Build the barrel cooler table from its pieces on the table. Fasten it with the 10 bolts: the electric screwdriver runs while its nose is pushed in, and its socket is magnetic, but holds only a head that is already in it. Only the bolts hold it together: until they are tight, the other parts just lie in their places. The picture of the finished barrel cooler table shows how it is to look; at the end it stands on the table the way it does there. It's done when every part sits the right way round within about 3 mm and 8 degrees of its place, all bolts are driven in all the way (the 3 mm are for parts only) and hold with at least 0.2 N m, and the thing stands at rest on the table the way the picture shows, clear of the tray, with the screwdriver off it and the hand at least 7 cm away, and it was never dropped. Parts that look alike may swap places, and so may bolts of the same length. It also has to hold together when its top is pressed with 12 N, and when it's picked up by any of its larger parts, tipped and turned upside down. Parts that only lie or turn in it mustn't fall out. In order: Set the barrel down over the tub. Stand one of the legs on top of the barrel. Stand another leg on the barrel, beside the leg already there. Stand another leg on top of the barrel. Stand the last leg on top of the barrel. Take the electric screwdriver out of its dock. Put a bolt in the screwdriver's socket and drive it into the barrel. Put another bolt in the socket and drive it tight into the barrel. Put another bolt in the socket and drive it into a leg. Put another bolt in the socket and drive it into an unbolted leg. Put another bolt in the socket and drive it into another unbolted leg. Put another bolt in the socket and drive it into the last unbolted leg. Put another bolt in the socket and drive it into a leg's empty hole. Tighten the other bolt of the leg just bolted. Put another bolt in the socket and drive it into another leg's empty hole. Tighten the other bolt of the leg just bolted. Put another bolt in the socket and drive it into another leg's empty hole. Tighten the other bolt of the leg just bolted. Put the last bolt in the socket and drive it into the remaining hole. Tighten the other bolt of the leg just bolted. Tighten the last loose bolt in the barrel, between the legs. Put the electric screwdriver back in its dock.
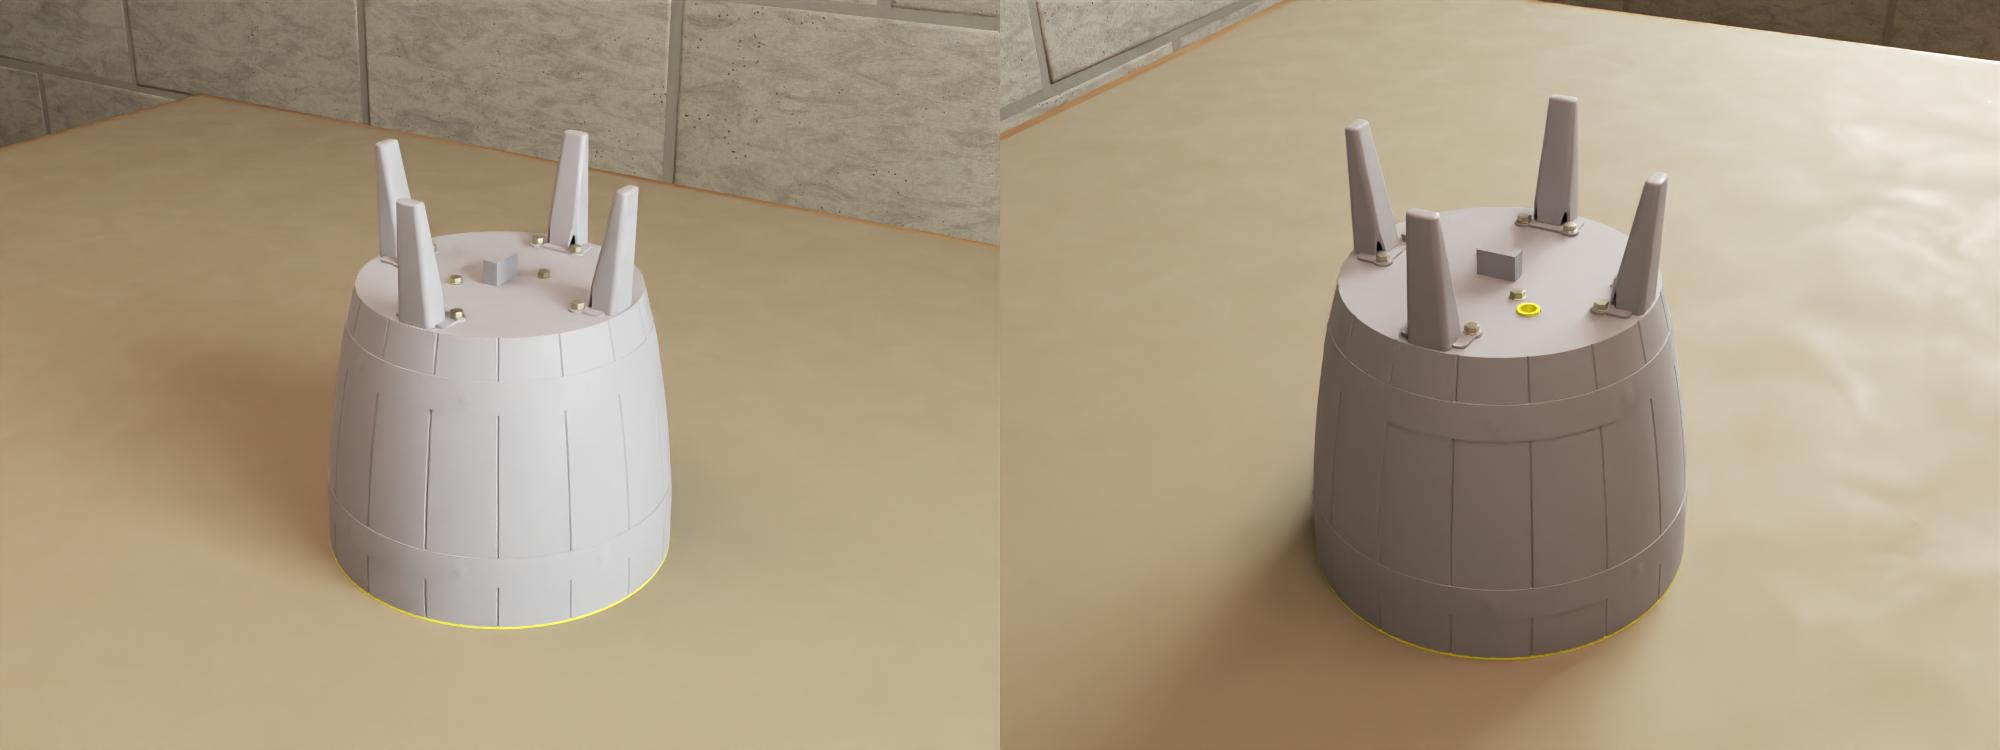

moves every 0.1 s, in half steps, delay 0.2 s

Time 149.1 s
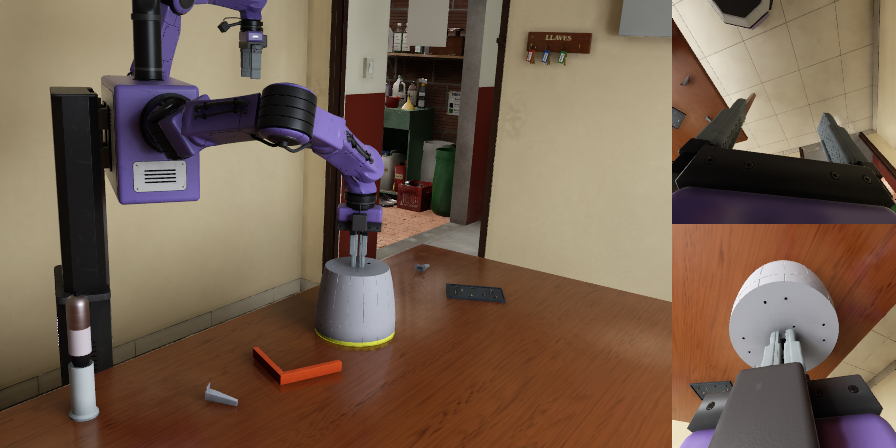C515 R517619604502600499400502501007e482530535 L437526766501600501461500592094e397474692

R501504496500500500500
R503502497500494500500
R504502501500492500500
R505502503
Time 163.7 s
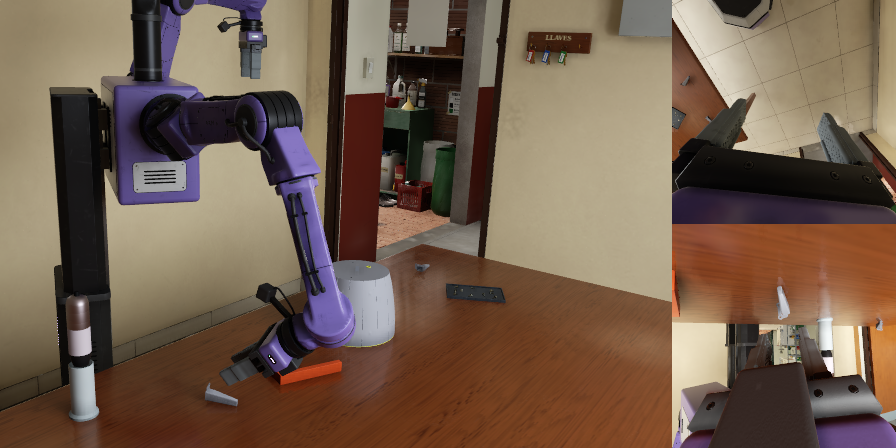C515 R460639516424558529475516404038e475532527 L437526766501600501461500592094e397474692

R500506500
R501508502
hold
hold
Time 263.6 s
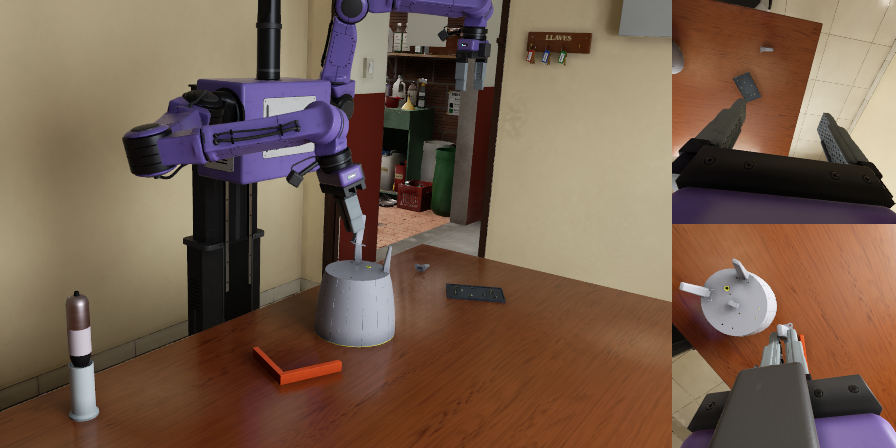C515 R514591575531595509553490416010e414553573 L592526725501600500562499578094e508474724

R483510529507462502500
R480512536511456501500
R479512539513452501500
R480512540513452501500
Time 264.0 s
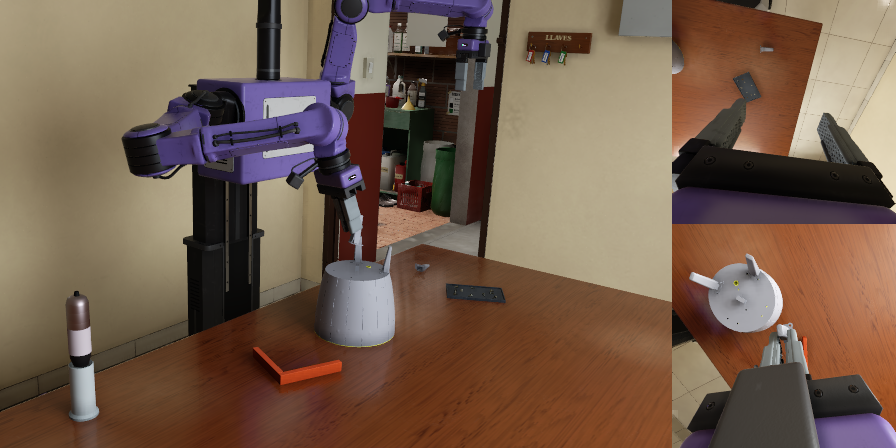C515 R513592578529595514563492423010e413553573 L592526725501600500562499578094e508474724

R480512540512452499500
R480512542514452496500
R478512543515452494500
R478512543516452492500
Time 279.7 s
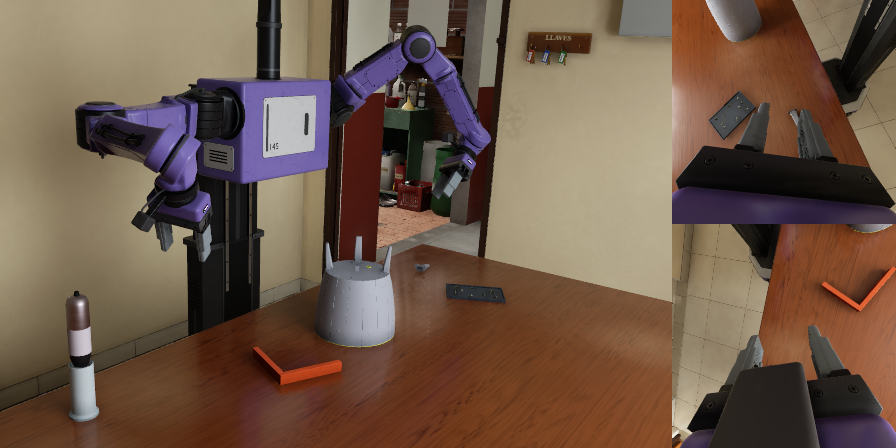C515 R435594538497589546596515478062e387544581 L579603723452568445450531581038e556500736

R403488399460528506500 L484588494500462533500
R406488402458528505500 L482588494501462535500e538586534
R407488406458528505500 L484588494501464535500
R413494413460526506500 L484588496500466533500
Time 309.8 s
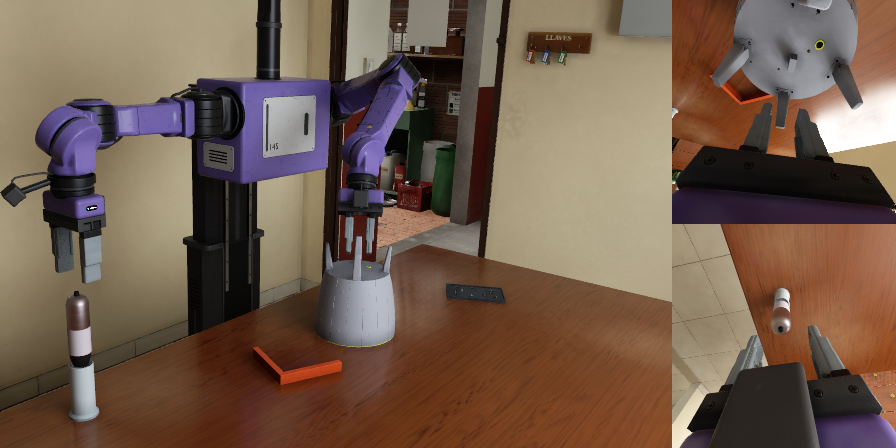C515 R402596504499600501582502443062e381543585 L517602594500590456600499497032e540516689

L587476595512468497500e525444564
L590482600513466495500
L593486604513466495500e519450565
L593488604513464495500
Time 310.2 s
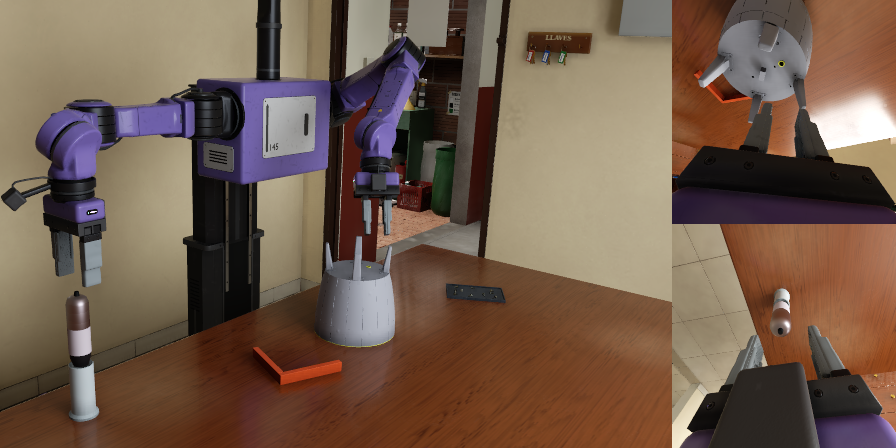C515 R402596504499600501582502443062e381544585 L528597605507591460599497511032e543508696

L591490604514464496500
L591490602514464496500e510464563
L589488603513464495500
L588486601513464495500e507472560
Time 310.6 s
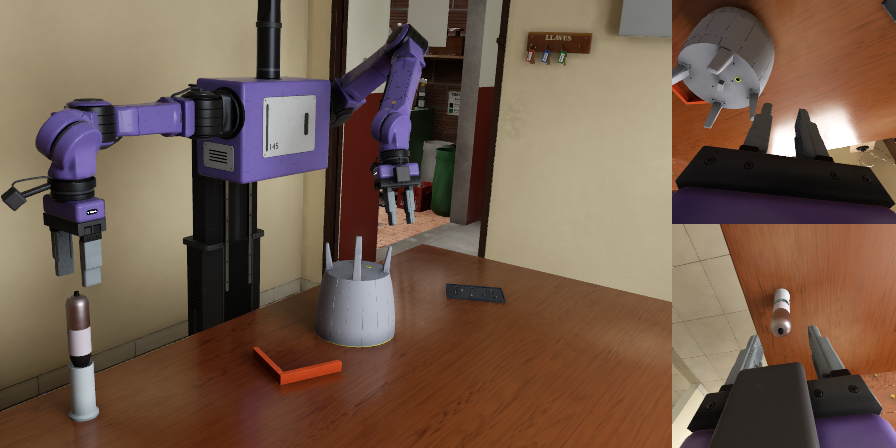C515 R402596504499600501582502443062e381543585 L542595621516594469595493529032e545500706

L590486600513464495500
L591486602513464495500
L593486602513464495500e506482556
L591486602514464496500
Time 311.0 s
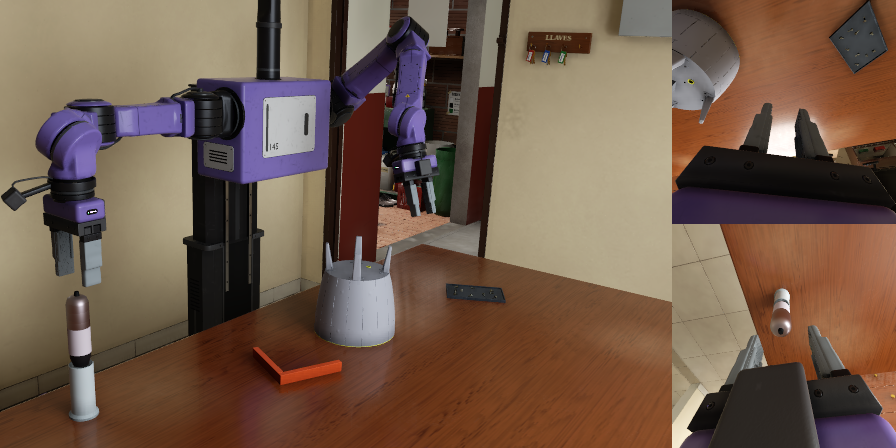C515 R402596504499600501582502443062e381543585 L556593637524595478588488546032e546495716

L591488602514464496500
L591488604513466495500e504488548
L589486605513466495500
L584484600513466495500
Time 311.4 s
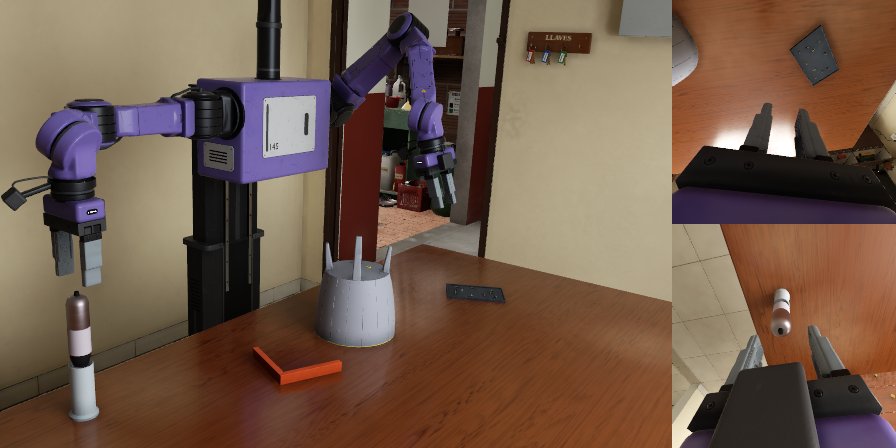C515 R402596504499600501582502443062e381543585 L571591652529595490577483561032e547493726

L573486590511468495500e499494535
L561490575510474497500
L546492556508482498500
L532494537506488498500
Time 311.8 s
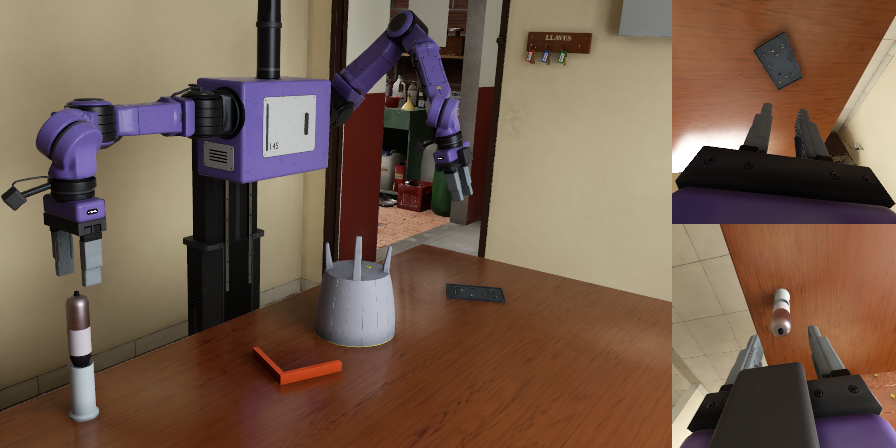C515 R402596504499600501582502443062e381543585 L584589667532595501565477573032e548491733

L518496520
hold
hold
hold
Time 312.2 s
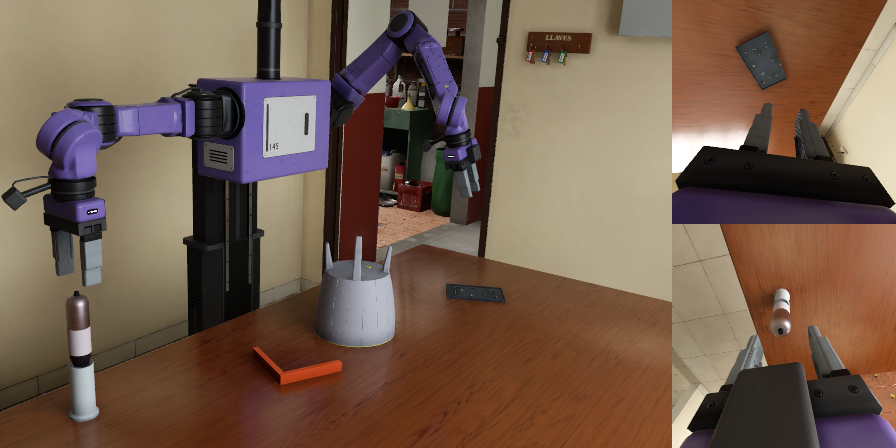C515 R402596504499600501582502443062e381543585 L589588673533594506560475576032e548491736

L500500500
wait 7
R498508501
R497528503
R493554504
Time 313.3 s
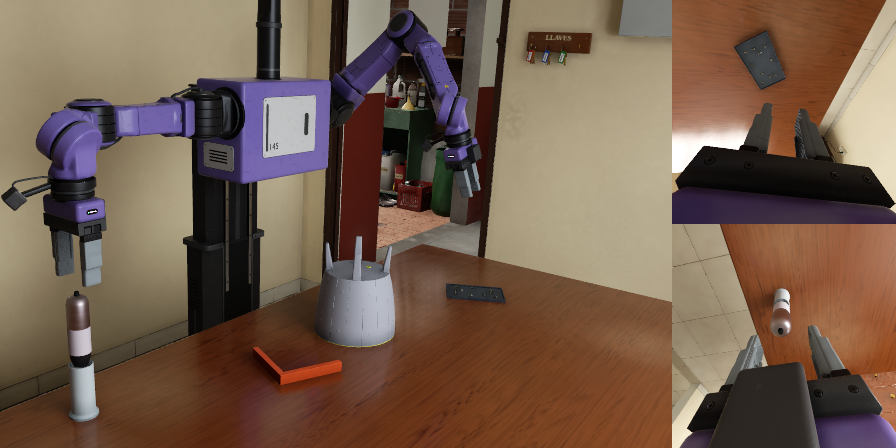C515 R402596504499600501582502443062e381543585 L589588673533594506560474576032e548491736

R490578503
R492590502
R494592502
R496584501498500501500
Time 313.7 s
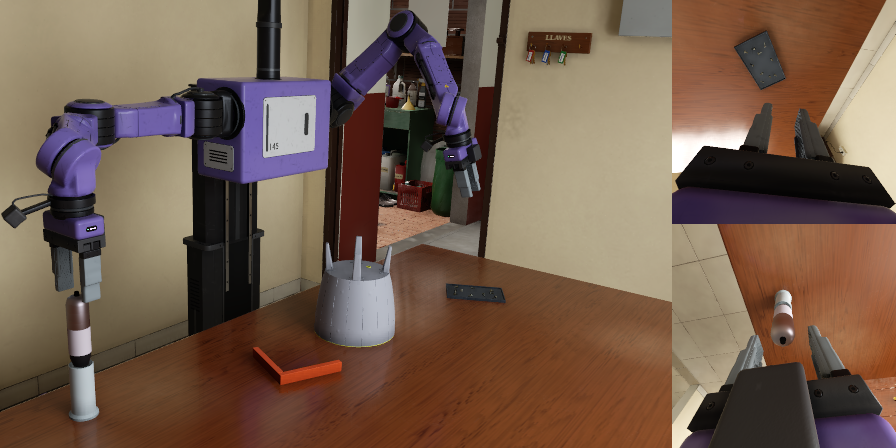C515 R401605504499600502582502443062e381544585 L589588673533594506560474576032e548491736

R498568501
R500548500
R501528502
R501516502
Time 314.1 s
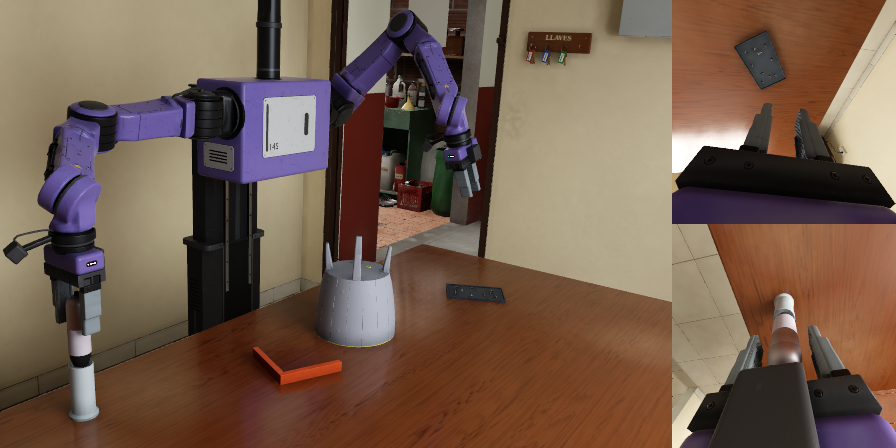C515 R401618504498600501582502443062e382545584 L589588673533594506560474576032e548491736

R501508502
R500506500
hold
hold
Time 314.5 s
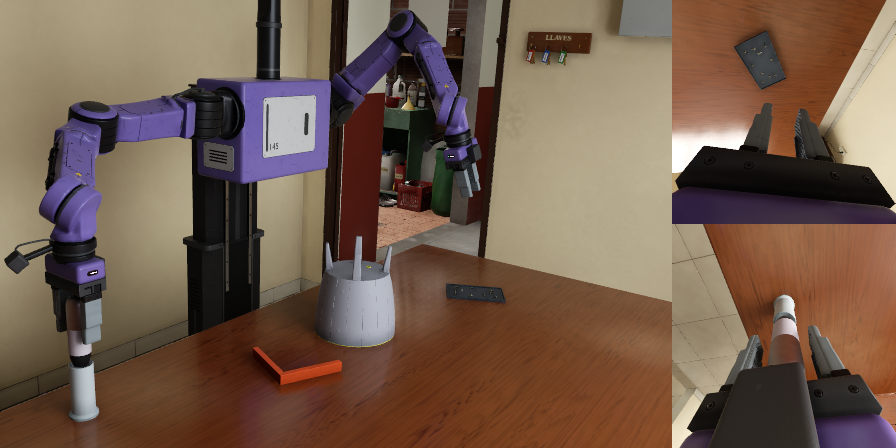C515 R401621504498600501582502443062e382546584 L589588673533594506560474576032e548491736

hold
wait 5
R500498500500500500460
R500498500500500500460
R500500500500500500460
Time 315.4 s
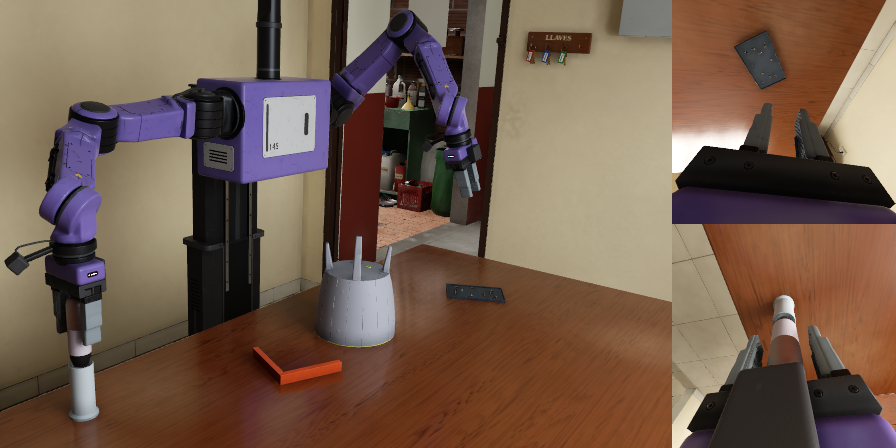C515 R401622504498600501582502443062e382546584 L589588673533594506560474576032e548491736

R499500502500500500490
R499500502500500500490
R499500502500500500490
hold
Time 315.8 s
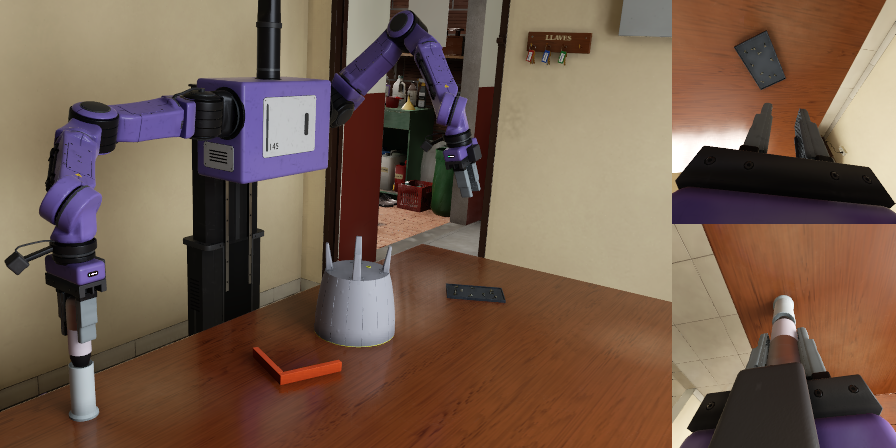C515 R401621504499600501582501443036e382546584 L589588673533594506560474576032e548491736

hold
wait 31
R500498500 L500502500500500500495
R498482501 L509518494500498506500
R500460500 L519538485498498515485
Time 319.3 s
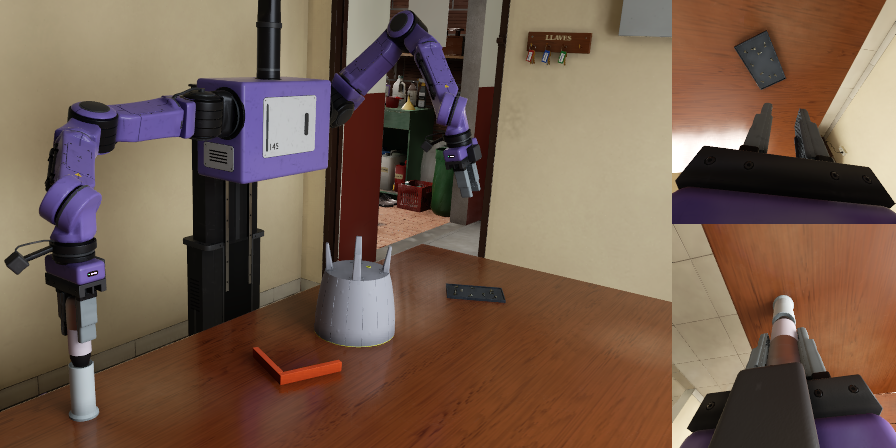C515 R401621504499600500582501443036e382546584 L589588673533594506560474576032e548491736

R501432502 L531564475493496527500e561568486
R505410503 L541582469491494536494
R505390503 L542590470489494538500
R507378504 L538584471491494536500
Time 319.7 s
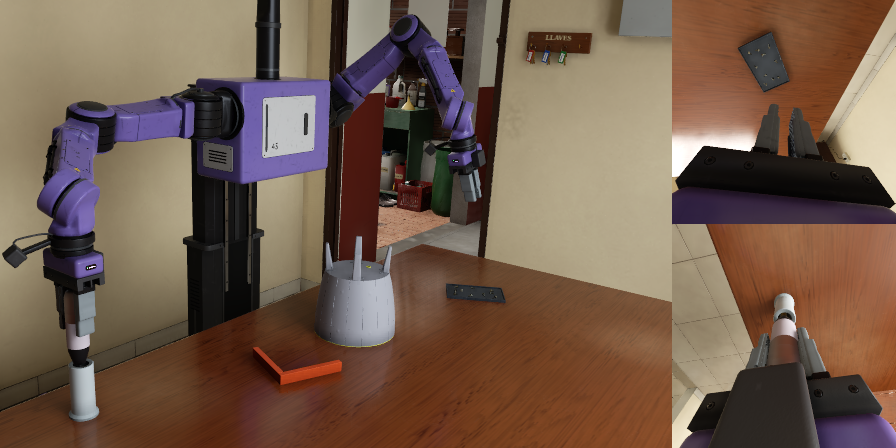C515 R401617504499600501582502443036e381545585 L591592670527596506560479577017e552495734

R518378512 L527570478491496529500
R536388526500498500500 L521552484493496522500
R562412548501496502500 L512532491
R584438569 L507516496498500507503
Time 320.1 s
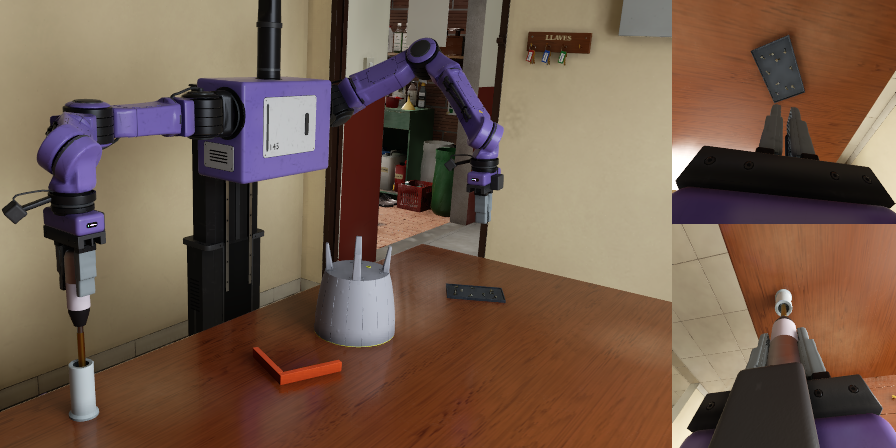C515 R402600505498600501582502443036e379544586 L598606666507600502560494579011e562510730

R600460581501496504500
R607472586501494502500 L501500502498500501495
R610478587501494502500
R610482587500494500500
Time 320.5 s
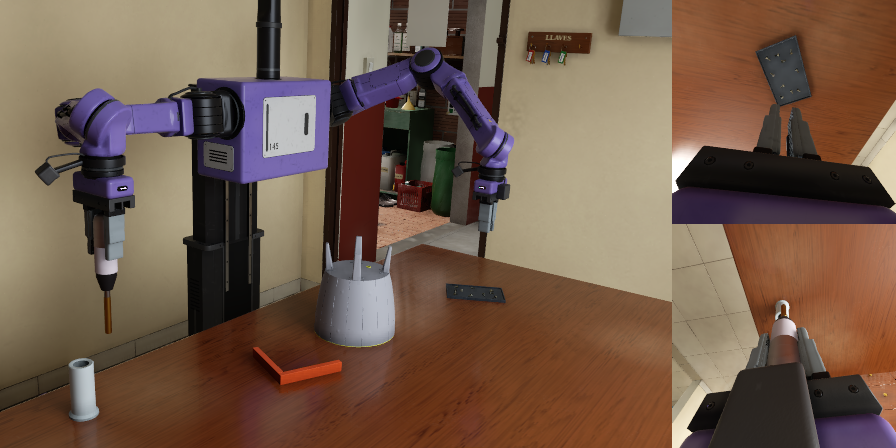C515 R415588515497600500583503445035e376543588 L600610664501600500560499580010e564515729

R610482587 L500500500
R610482587500494500500
R609480585
R609482585502496499500
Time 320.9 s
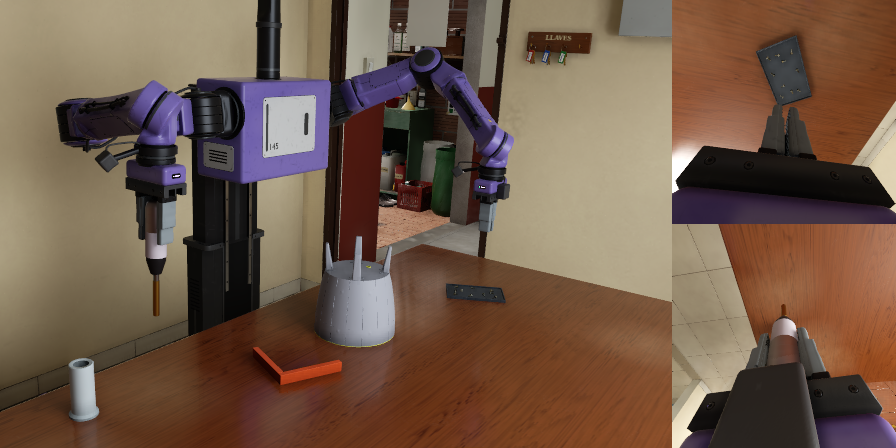C515 R430585526496600500585503447035e376544588 L599610665501600500560500580008e564515729

R608482588501496498500
R606484590 L501500502
R604482591
R604482591499496498500
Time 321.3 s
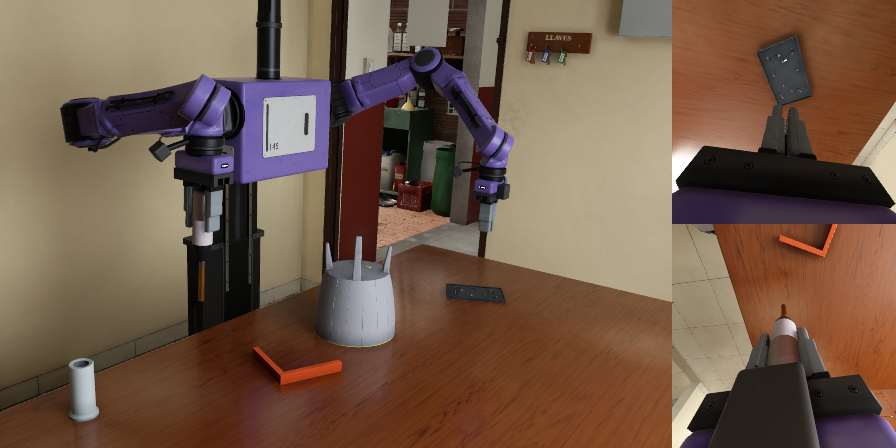C515 R449583541496600500586503449035e381543585 L600610664501600500560500580008e564515729

R604480591501498496500
R604482591501498496500e562494467
R604482591501498496500
R603482593
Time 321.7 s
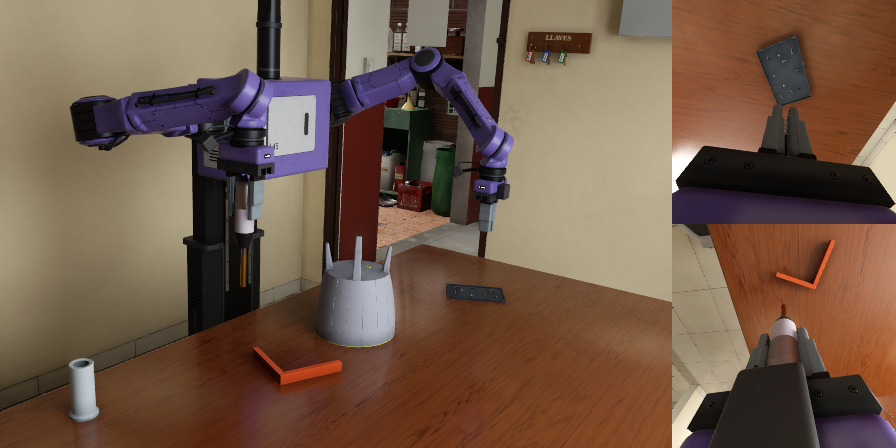C515 R464580554497600500586502450035e387541581 L600610665501600500560500580008e564515729

R603480593499500496500e585496468
R603478593499500496500
R603480593501500496500
R603482593501500496500
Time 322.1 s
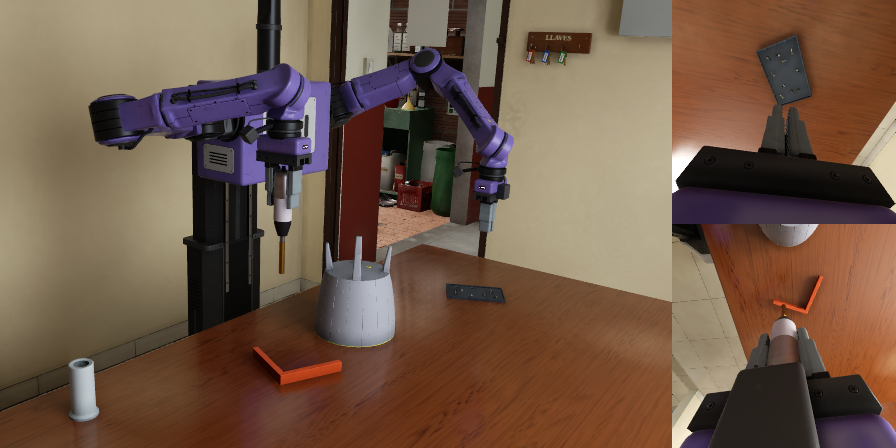C515 R480578567499600500587501450035e399540576 L600610664501600500560500580008e564515729

R603480593501502496500
R603478595
R603478595501502496500
R602478597501502498500e624496507
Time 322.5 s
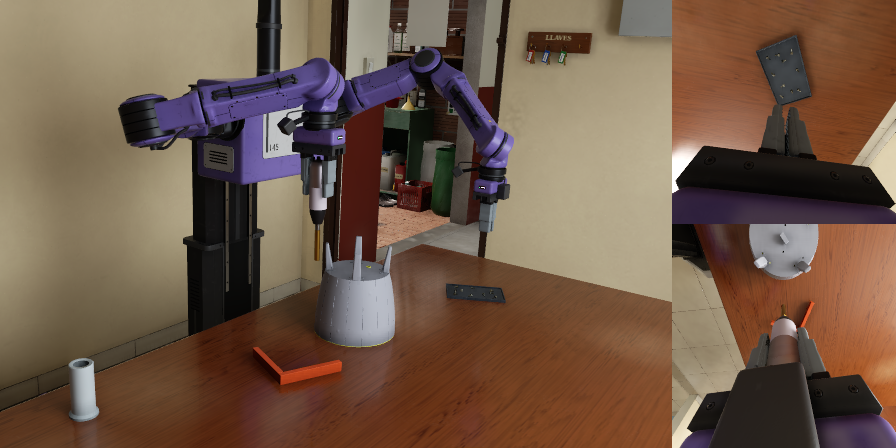C515 R496575582500600500587499450035e415539572 L600610664501600500560500580008e564515729

R602480597501502498500 Le503502503
R600482598501504498500
R602482597
R600478598502504499500
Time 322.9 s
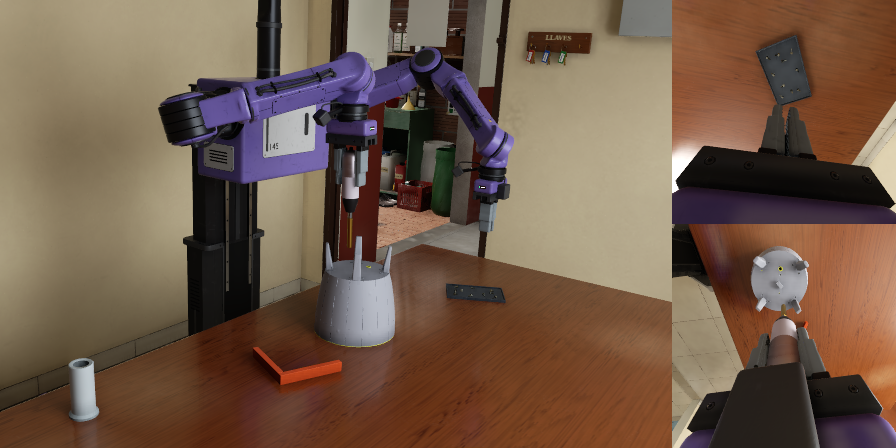C515 R515572598501600500586499449035e439538573 L600610664501600500560500580008e564515729

R600476598500504500500
R600476598501506502500
R600474598501506502500
R597474597501506502500
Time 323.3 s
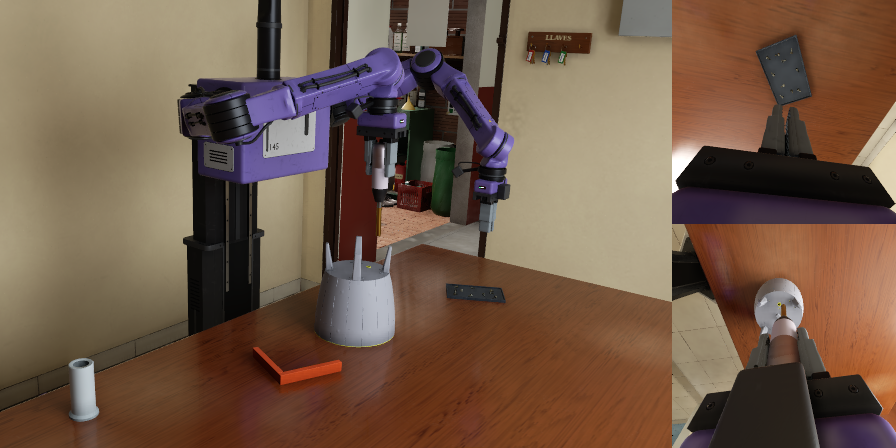C515 R529569612501600500585499447035e454536579 L600610665501600500560500580008e564515730

R587476587501506502500
R574482576
R552488557
R533494539500502500500
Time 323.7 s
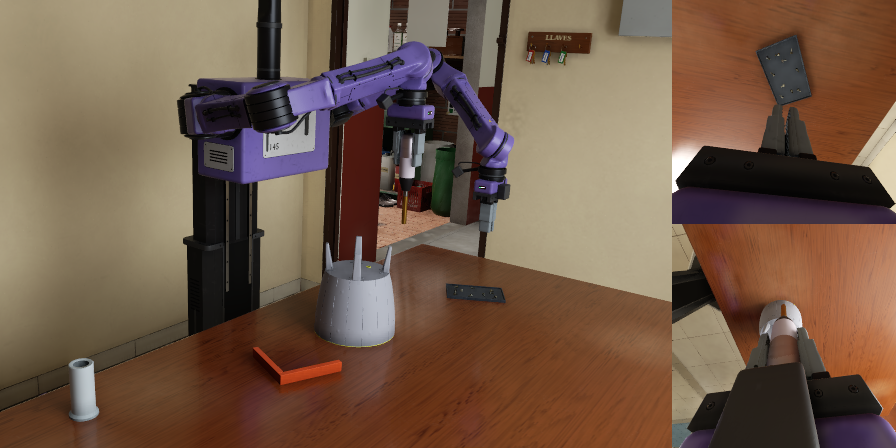C515 R544565626499600501583501444035e471532591 L600610665501600500560500580008e564515730

R518498520
R509500510
R503502503
R501504502
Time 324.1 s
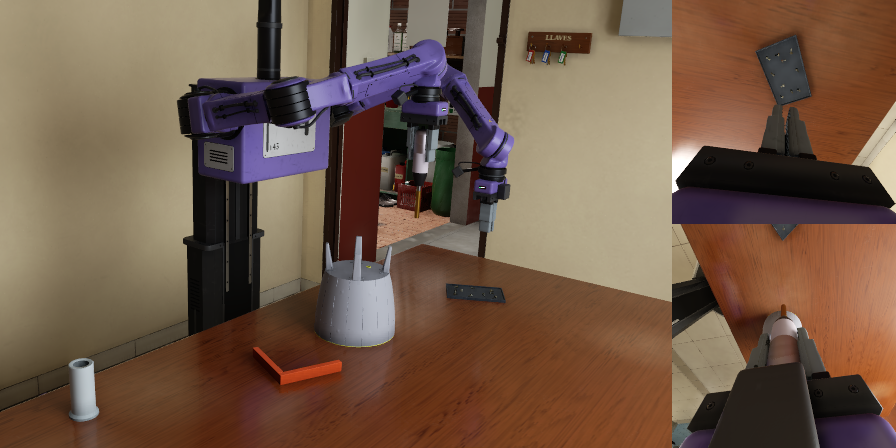C515 R551564634498600500582502443035e479530599 L600610665501600500560500580008e564515730

R498504501
hold
R496500501
hold
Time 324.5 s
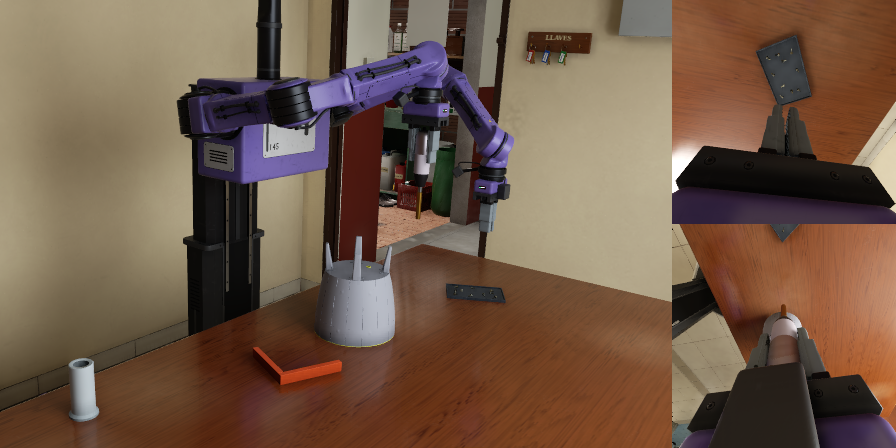C515 R552565634498600500582502443035e479531599 L600610665501600500560500580008e564515730

hold
hold
R500498500
hold
hold
